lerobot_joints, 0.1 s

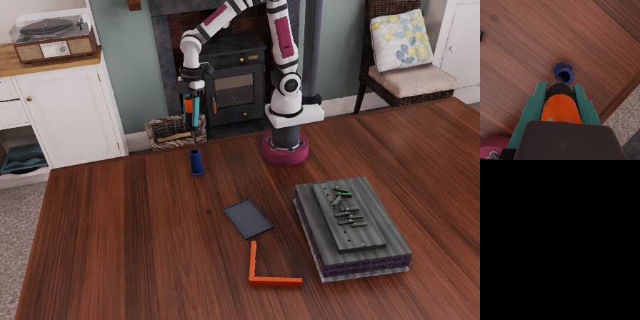R joints 89 3 120 -8 56 -51, 30 -334 978, 10 -15 -98, -84 -54 0, 30. Camera 1127 -416 1604, -79 17 -59, 25 97 -5
{"j1.pos": 88.9, "j2.pos": 3.5, "j3.pos": 120.1, "j4.pos": -7.6, "j5.pos": 56.1, "j6.pos": -51.3, "grip.pos": 37}

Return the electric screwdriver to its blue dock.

{"j1.pos": 89.5, "j2.pos": 6.6, "j3.pos": 122.5, "j4.pos": -5.6, "j5.pos": 49.1, "j6.pos": -48.1, "grip.pos": 0}
